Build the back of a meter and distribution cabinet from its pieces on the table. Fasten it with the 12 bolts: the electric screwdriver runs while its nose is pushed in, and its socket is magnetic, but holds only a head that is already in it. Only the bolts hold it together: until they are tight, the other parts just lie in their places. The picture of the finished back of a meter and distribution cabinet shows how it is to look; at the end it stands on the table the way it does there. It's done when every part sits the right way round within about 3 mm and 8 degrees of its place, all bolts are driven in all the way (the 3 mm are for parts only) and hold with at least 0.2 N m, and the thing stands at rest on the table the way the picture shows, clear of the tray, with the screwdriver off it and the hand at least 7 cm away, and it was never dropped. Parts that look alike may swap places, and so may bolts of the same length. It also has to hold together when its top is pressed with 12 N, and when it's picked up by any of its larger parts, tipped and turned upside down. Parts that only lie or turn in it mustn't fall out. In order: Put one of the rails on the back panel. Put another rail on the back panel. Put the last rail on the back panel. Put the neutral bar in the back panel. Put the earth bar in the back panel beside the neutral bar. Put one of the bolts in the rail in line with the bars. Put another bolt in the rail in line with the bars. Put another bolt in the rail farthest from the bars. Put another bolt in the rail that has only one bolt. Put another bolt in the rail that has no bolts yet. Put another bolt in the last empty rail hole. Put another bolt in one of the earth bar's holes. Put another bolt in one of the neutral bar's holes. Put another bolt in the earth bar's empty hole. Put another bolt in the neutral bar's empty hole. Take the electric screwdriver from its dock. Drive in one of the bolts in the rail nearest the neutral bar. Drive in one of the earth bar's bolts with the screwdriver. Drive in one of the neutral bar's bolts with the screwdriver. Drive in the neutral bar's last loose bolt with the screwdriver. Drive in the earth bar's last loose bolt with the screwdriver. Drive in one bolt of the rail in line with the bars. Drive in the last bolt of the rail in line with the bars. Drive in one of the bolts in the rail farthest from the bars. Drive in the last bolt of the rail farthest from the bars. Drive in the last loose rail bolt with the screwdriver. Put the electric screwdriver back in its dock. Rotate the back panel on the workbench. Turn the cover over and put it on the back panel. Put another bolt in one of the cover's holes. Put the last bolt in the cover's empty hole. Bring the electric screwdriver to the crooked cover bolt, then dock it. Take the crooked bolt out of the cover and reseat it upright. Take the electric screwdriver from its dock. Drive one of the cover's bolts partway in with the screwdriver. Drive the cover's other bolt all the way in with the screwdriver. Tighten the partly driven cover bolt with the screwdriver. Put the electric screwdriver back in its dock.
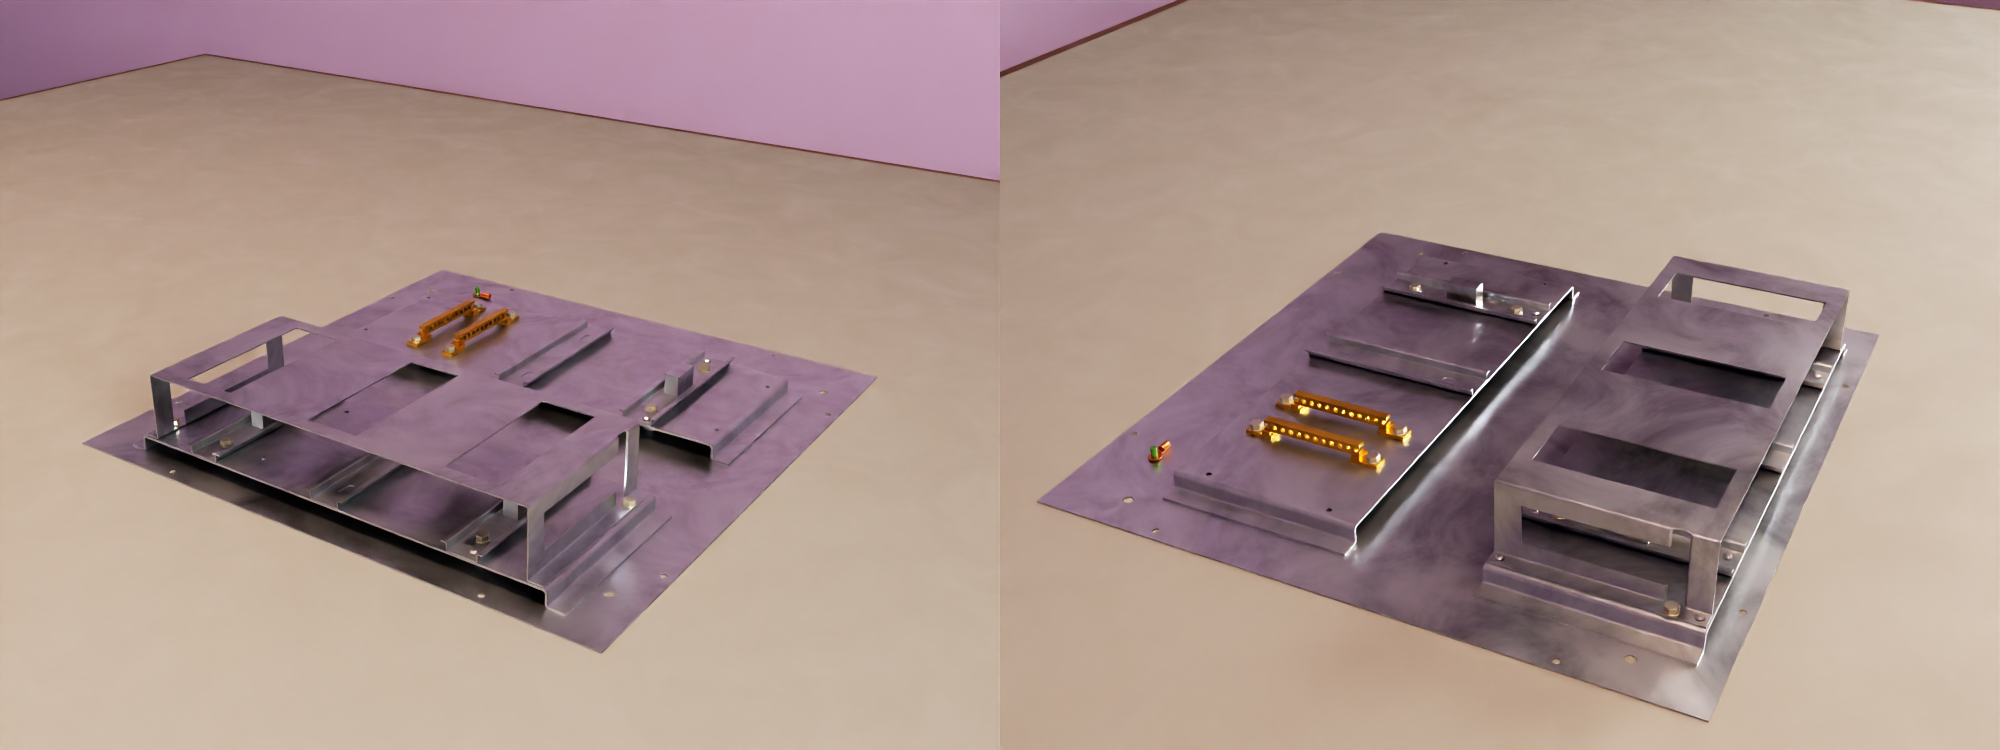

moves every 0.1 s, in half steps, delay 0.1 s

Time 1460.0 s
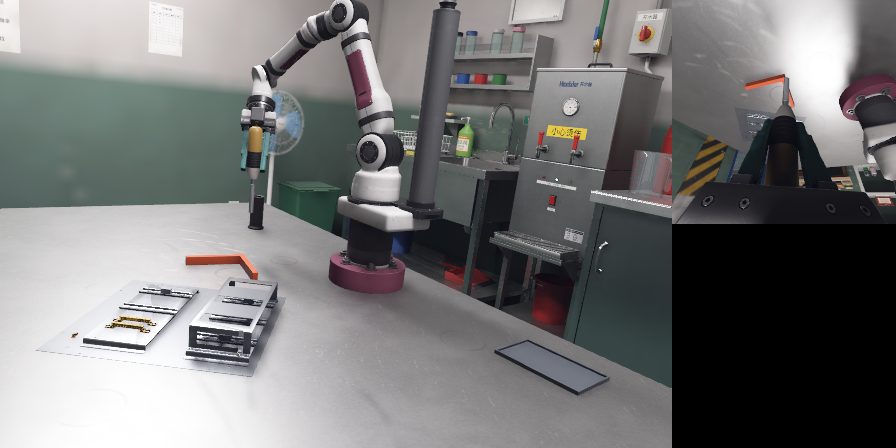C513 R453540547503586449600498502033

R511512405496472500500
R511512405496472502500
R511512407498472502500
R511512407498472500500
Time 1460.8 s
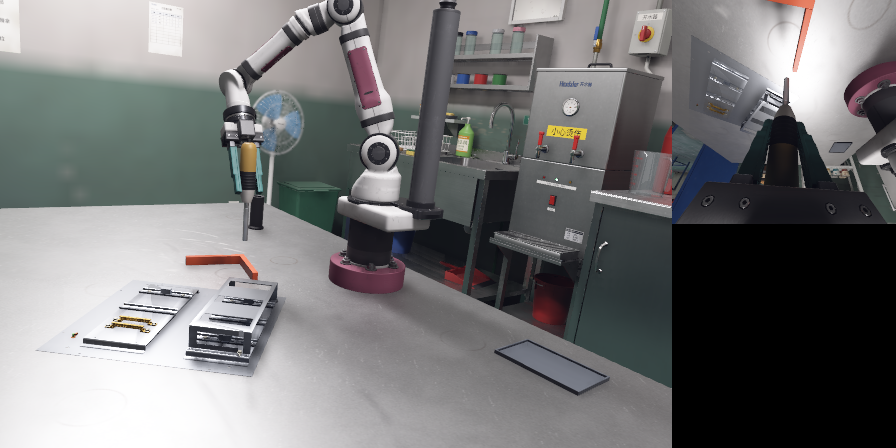C513 R459547504526585454589498546033

R511518413496476500500
R510522425498478500500
R506528440498484500500
R503532458498490500500
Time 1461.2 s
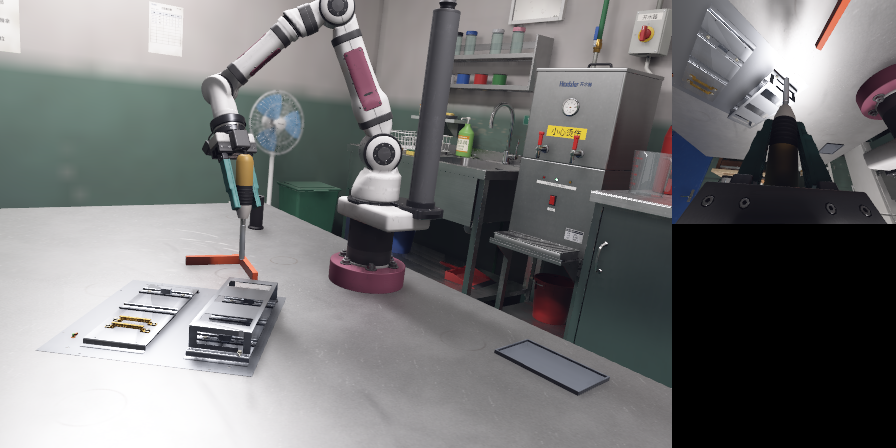C513 R462551486534585459578498563033

R500530472498494502500
R499526484
R501520492
R500510496
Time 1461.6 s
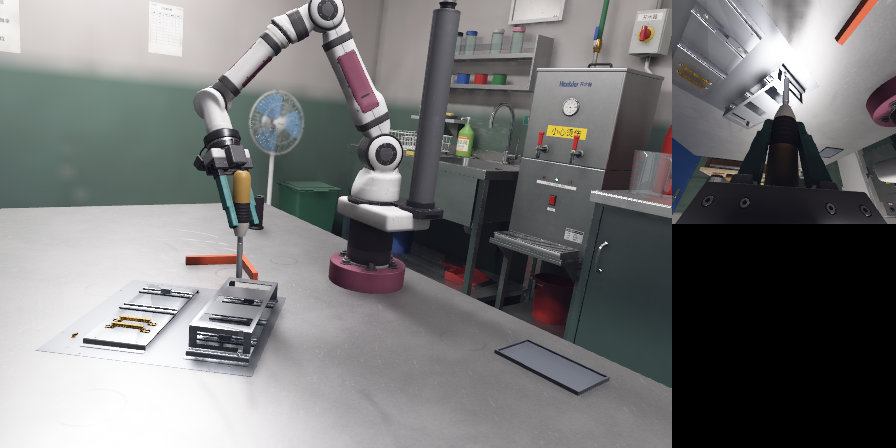C513 R462557479536584461574499567033

R500504498
hold
hold
hold
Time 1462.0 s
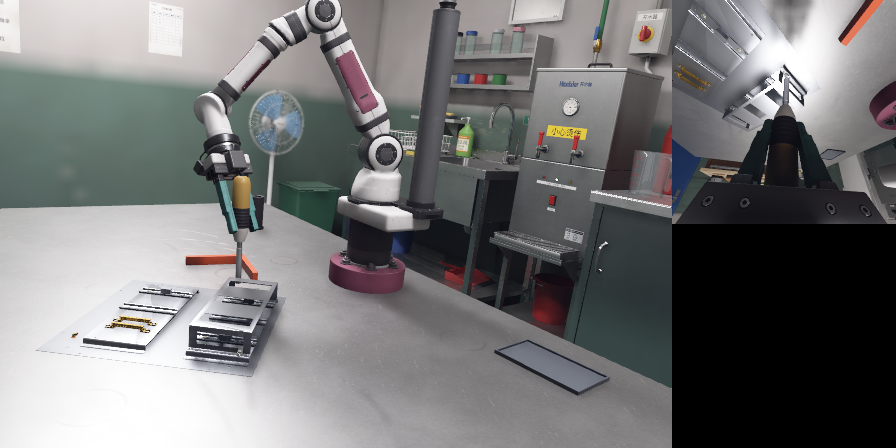C513 R462559478536584460575500567033

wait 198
R500502500
R500506500
R500510500498500500500
R500512500498500502500
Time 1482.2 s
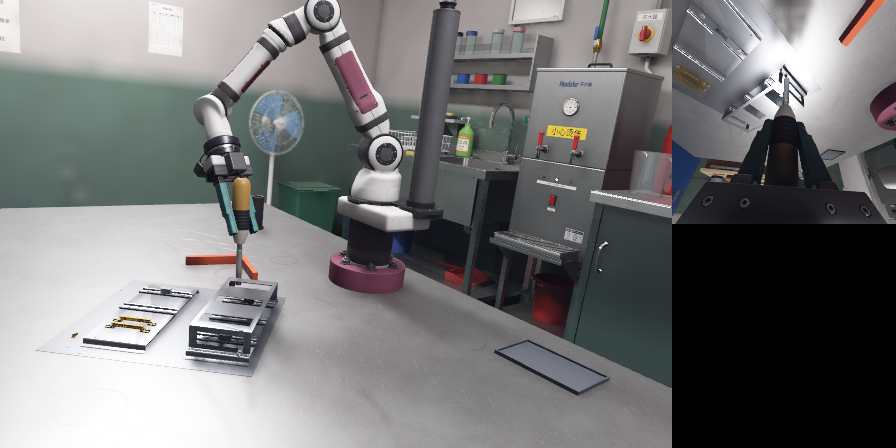C513 R463560478536584460575500567033

R500508500
R500504500
hold
hold
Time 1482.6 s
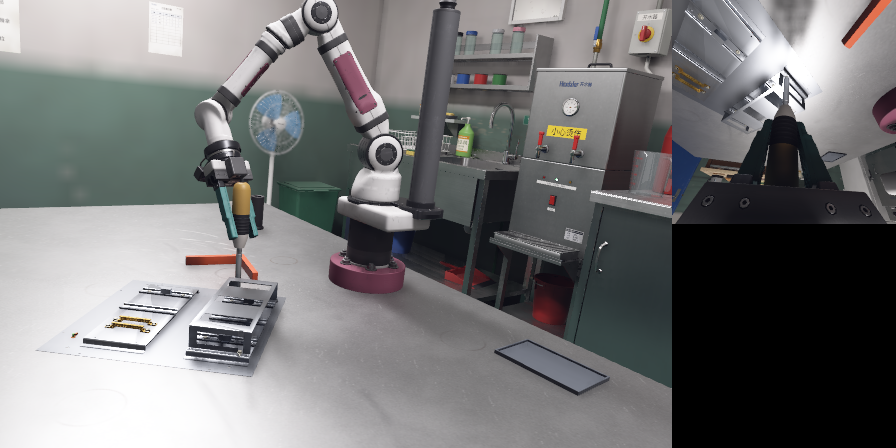C513 R463562478536584459574501567033

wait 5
R500500500500506500500
R500502500498514502500
R500502500498516502500
hold
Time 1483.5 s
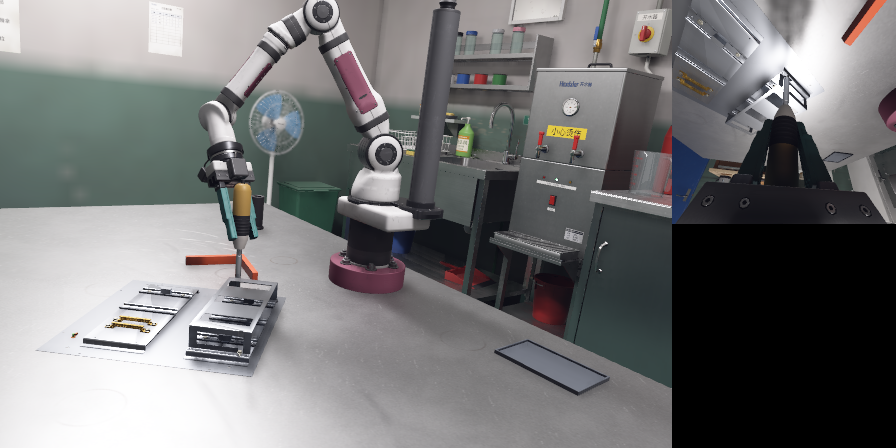C513 R462563478532584456579502562033

hold
hold
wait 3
R500498502500498500500
R500498502500494500500
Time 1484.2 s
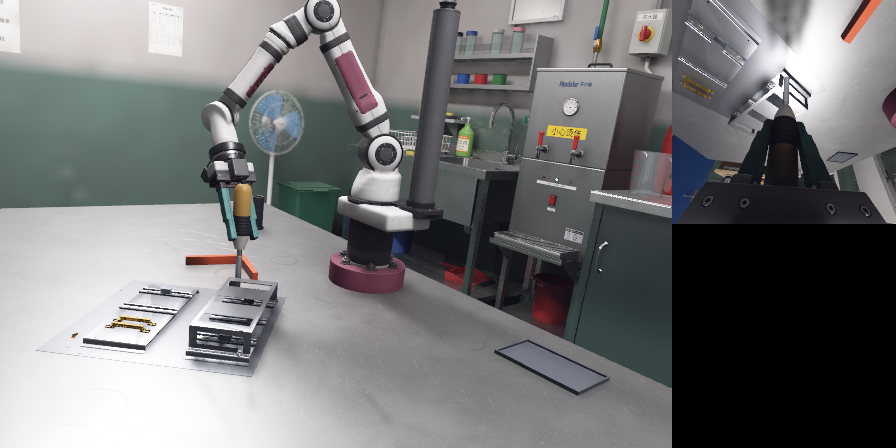C513 R462563478531584456580502560033

R500498500500490502500
R502498500
hold
hold
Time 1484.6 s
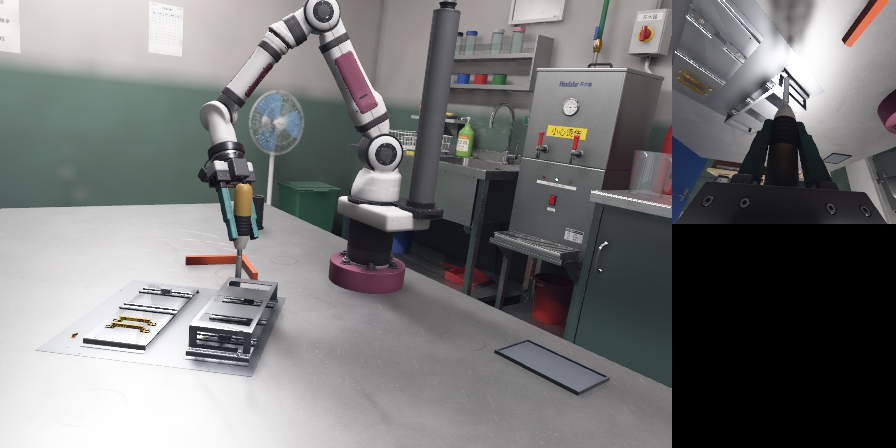C513 R463563478533584457577503564033

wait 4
R500500500
R500502500
R500502500
hold
R498500500
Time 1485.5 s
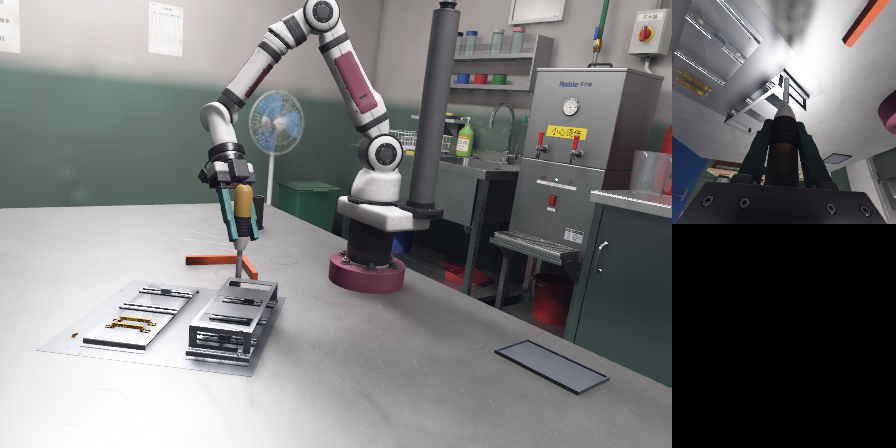C513 R463563478533584457577503564033

R498502500
hold
R500500500
R500502500
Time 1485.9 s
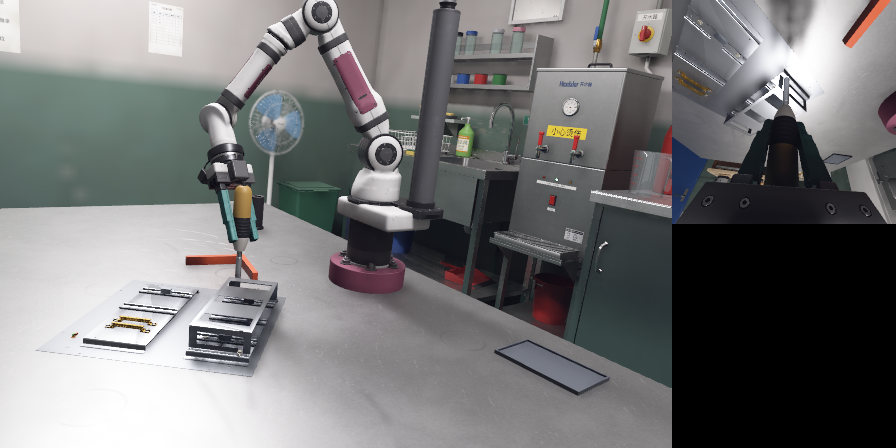C513 R463564478533584457577502564033

R500506500
hold
hold
R500504500
hold
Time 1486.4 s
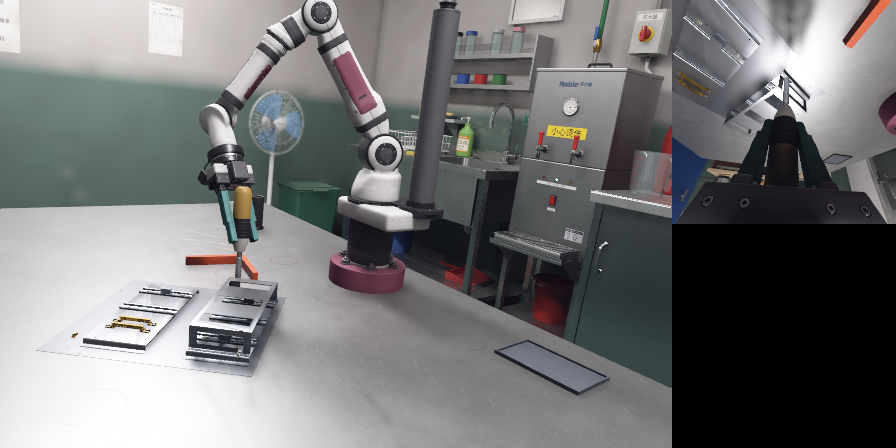C513 R463564478533584457577502564033

hold
hold
hold
hold
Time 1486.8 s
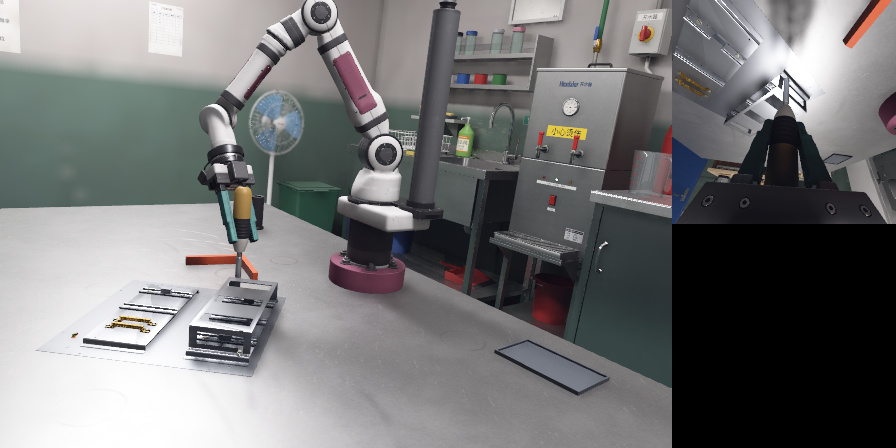C513 R463564478533584457577502564033

hold
R500504500
R500504498504500500500
R500506496
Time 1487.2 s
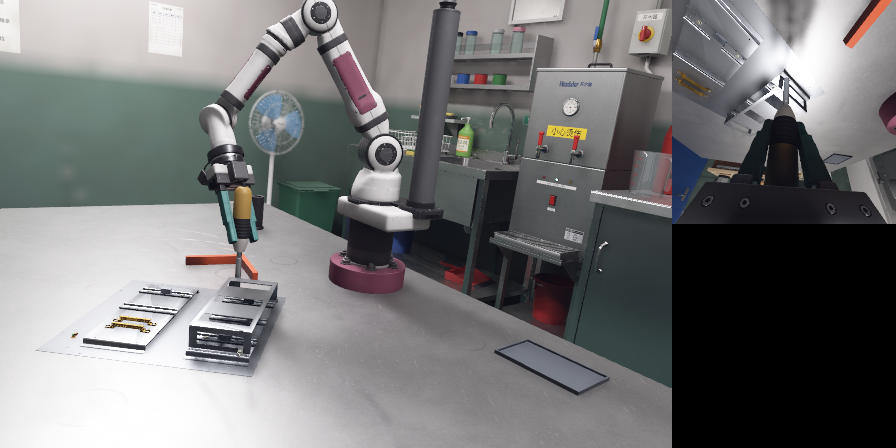C513 R463564478533584457577503564033

hold
R500506500502500500500
R500504500
hold
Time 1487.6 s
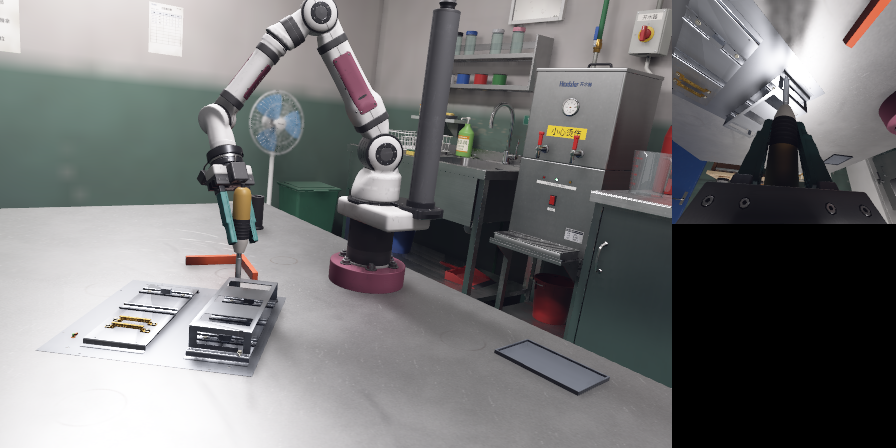C513 R463564478533585459577501564033

R500504500
hold
hold
hold
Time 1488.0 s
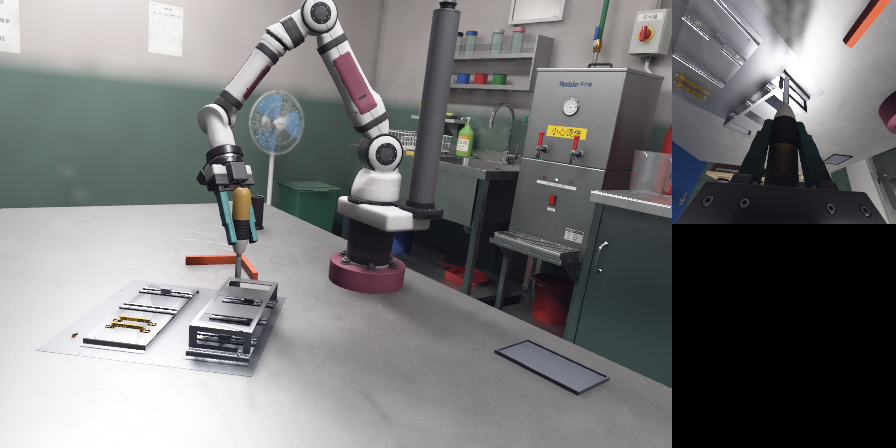C513 R462564477533585459577501563033

hold
hold
hold
hold
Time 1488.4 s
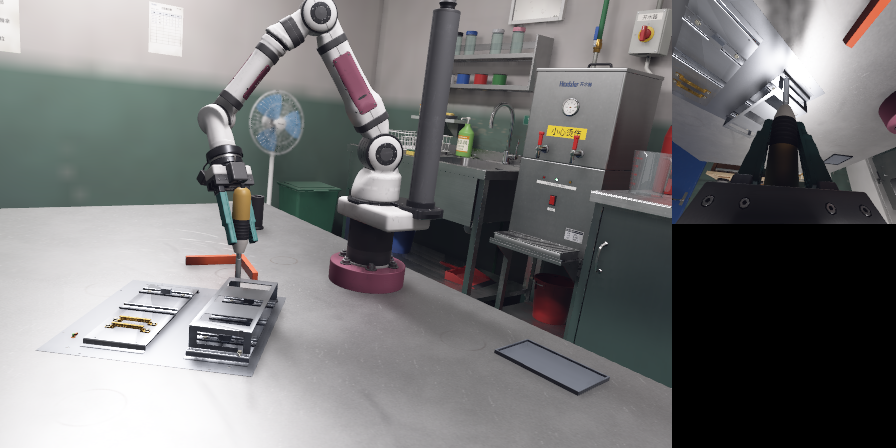C513 R462564477533585459577501564033

hold
hold
hold
hold
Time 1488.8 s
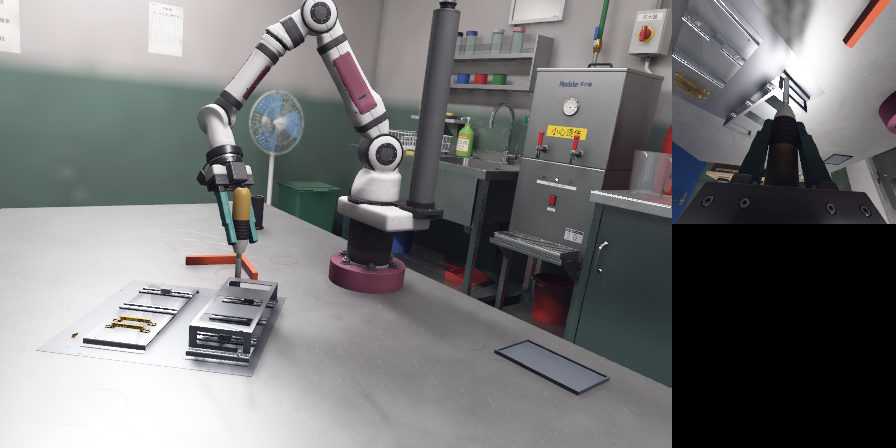C513 R462565477533585459577501563033

R500502500
R500498500
R500492500
R500486502
R500478502
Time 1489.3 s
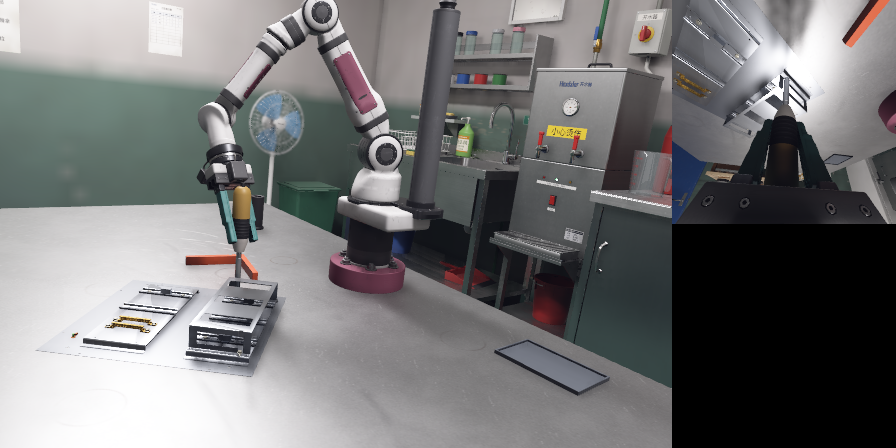C513 R463564477533585459577501564033

R500476500
R500478500
R500486502
R500492500
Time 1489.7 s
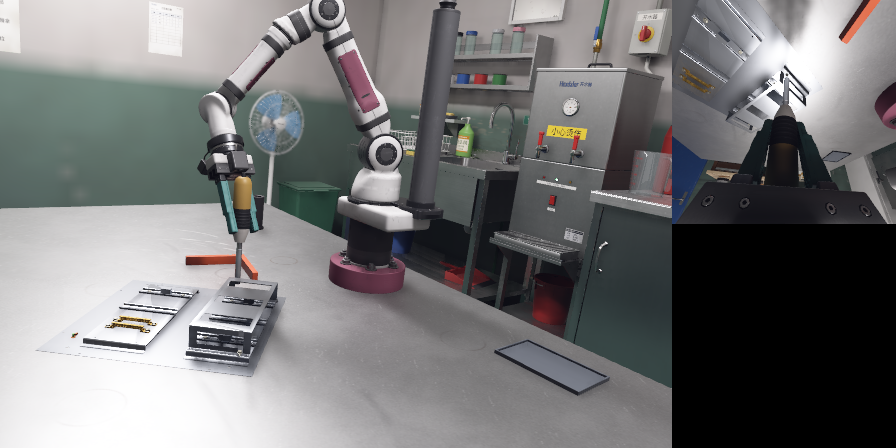C513 R462559478533585459577501564033

hold
hold
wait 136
R500494500
R500490500
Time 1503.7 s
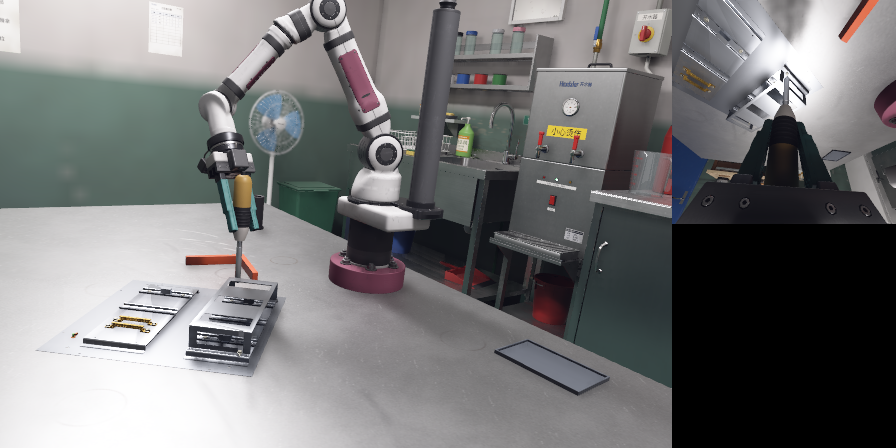C513 R463559478533585459577501564033

R500482500
R500476496
R503470480500498500500
R507466462500496500500
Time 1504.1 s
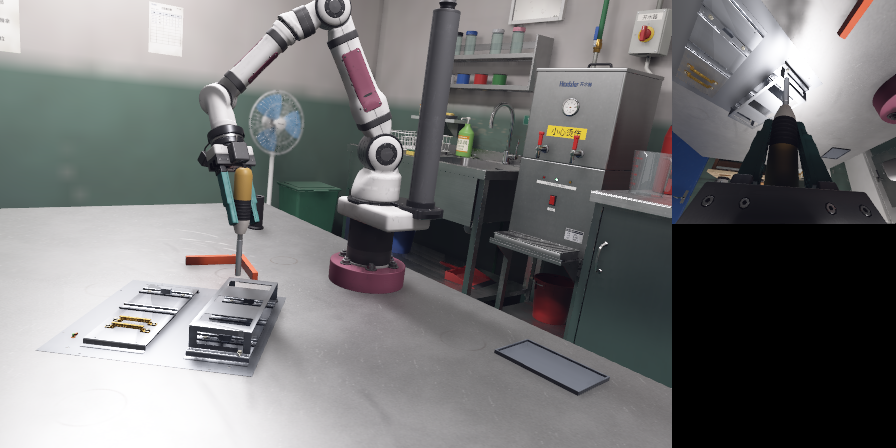C513 R463554477533585459577501564033

R512468443502496500500
R516472423502496502500
R519478411502496502500
R521482407502496502500
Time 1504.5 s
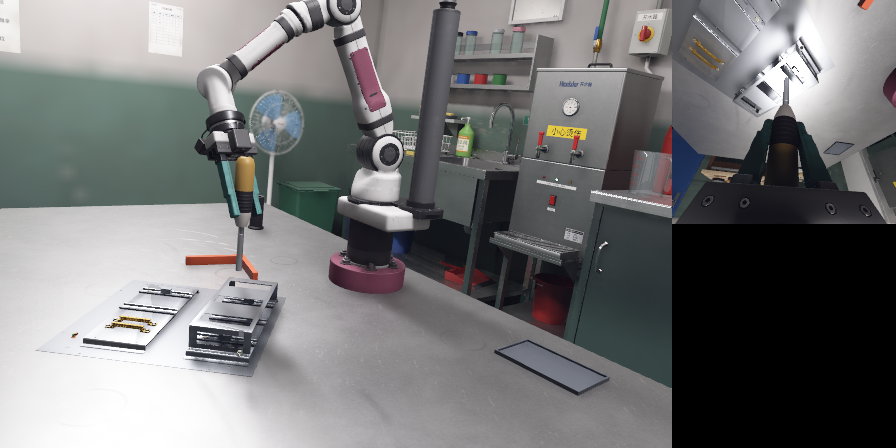C513 R466548463533587463575500566033

R521488405502494502500
R521492405502494502500
R519498405502496502500
R519504405500496502500
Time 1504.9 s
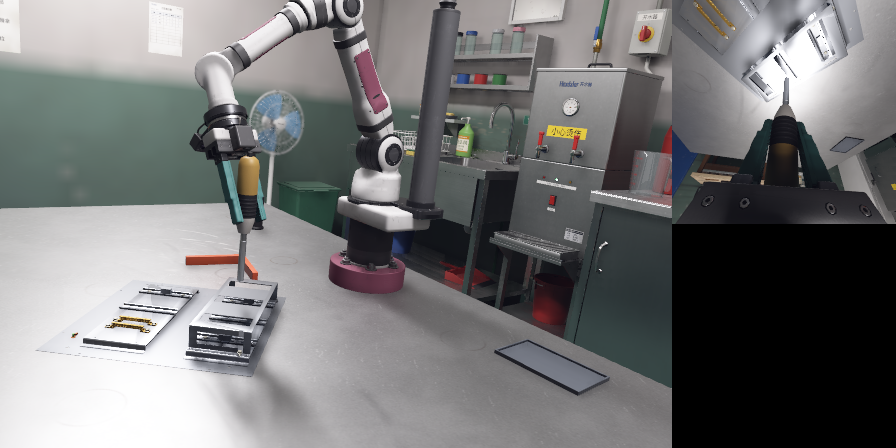C513 R470547442533589468572499570033

R519510405500496502500
R519514407502496502500
R518522417502496504500
R515530431500496504500
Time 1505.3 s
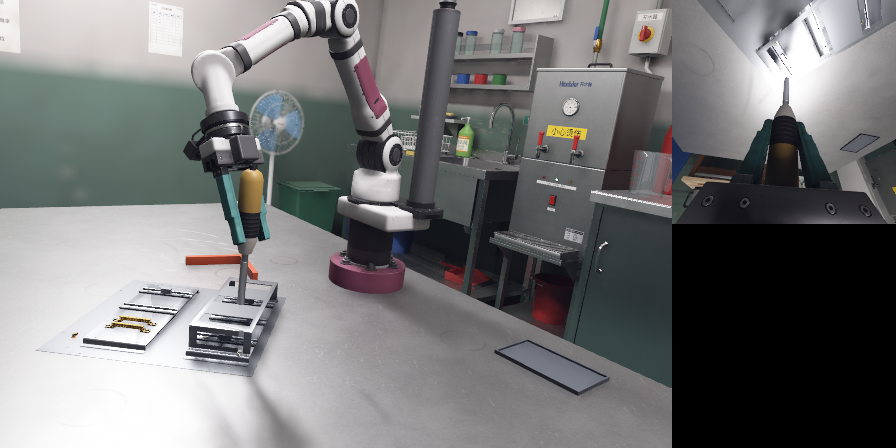C513 R474549425533590472569497572033

R509536455
R506538476
R502532494500500500500
R500524504
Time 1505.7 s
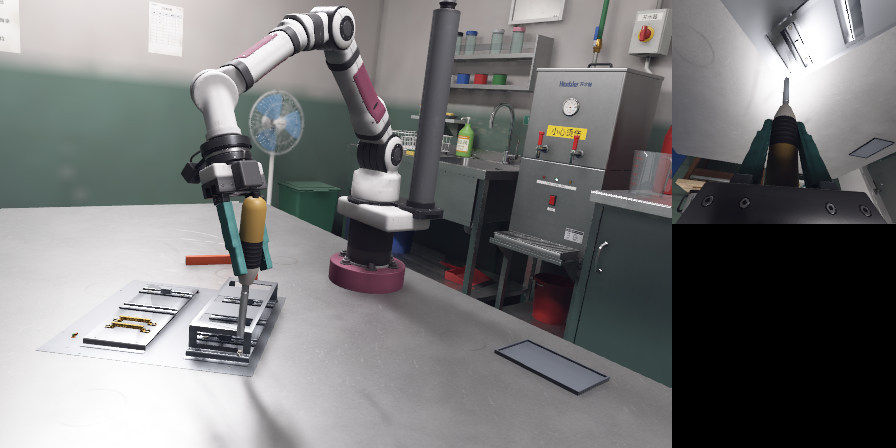C513 R477557414532591473568498574033

R499514508
R500506506
hold
hold
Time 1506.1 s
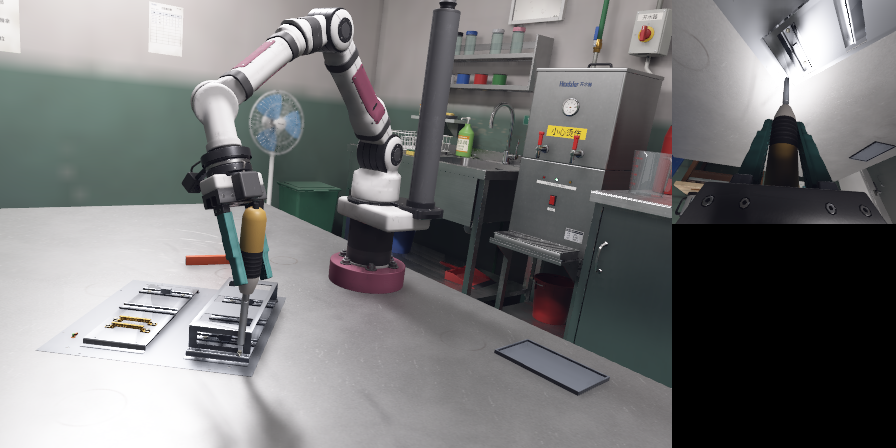C513 R477560415532591473568498574033

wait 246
R500500500
R500502500500502500500
R498504502
R498508504500504500500
R500510504502504500500
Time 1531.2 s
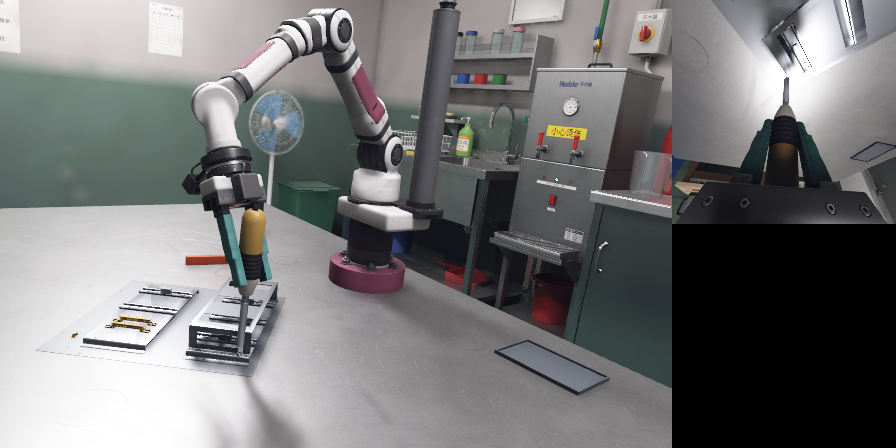C513 R477561415532591473568498573033

R500506504502504500500
R498502502
hold
hold
